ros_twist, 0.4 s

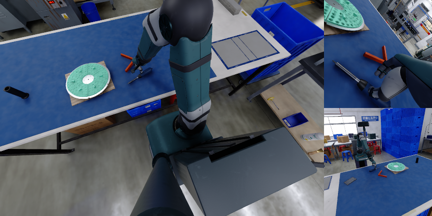R 533 134 67, -1 -3 -100, 96 29 -2, 35, tips 16 26 123, 21 75 125, 4 78 124. Base. Camera -7 155 676, 34 -12 -93, -33 -95 0

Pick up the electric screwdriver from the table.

twist: {linear: {x: 0.005, y: -0.018, z: 0.001}, angular: {x: -0.02, y: -0.04, z: 0.01}}
gripper: {position: 0.058}
thumb: {thumb_x: -0.001, thumb_y: -0.030, thumb_z: 0.004}
index: {index_x: 0.000, index_y: 0.015, index_z: 0.001}
middle: {middle_x: 0.000, middle_y: 0.009, middle_z: 0.001}
cmd_vel: {linear: {x: 0.000, y: 0.000}, angular: {z: 0.000}}
